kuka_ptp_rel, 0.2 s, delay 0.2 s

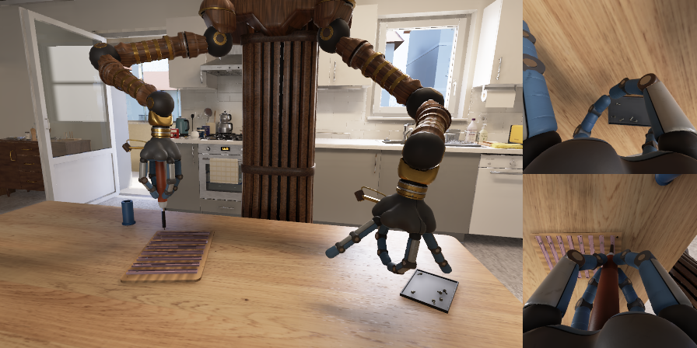R joints 60 80 -123 119 60 -67 -80, 527 -277 154, 6 -2 -100, -85 52 -6, 22, tips 0 -20 179, 21 1 179, 0 22 178, -21 1 178. L joints 64 54 -96 78 64 -74 34, 672 396 56, 1 -16 -99, -96 -28 4, 5, tips 0 12 163, 145 0 158, 0 -13 162, -144 0 159. Torso joints 495. Base. Camera 1362 241 408, -96 -21 -20, -22 98 1

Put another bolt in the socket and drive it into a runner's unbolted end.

R: GRIP(7.4)
L: PTP_REL {A1 -0.89, A2 0.67, A3 -0.44, A4 -2.54, A5 -1.09, A6 0.26, A7 0.51}
L: GRIP(5.3)
